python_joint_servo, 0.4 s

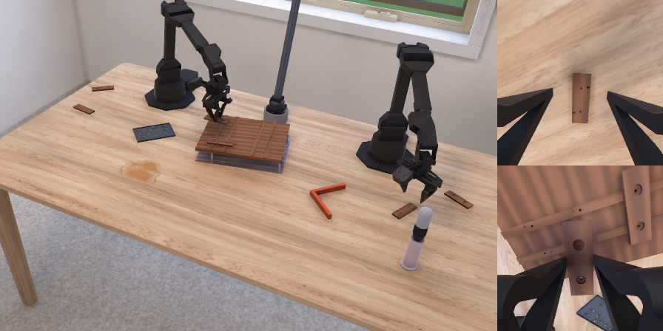R joints 58 10 100 0 70 -32, 266 -136 107, 0 0 -100, 100 0 0, 29. L joints -27 -2 127 -2 56 -55, 319 606 55, -3 1 -100, 48 87 0, 66. Camera 1721 614 1085, -74 -31 -59, -42 91 4
right.servo_j([1.020, 0.177, 1.741, -0.004, 1.227, -0.552])
right.gripper.move(0.029)
left.servo_j([-0.467, -0.031, 2.209, -0.028, 0.983, -0.959])
left.gripper.move(0.066)

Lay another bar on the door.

right.servo_j([1.173, 0.165, 1.804, -0.007, 1.173, -0.617])
right.gripper.move(0.019)
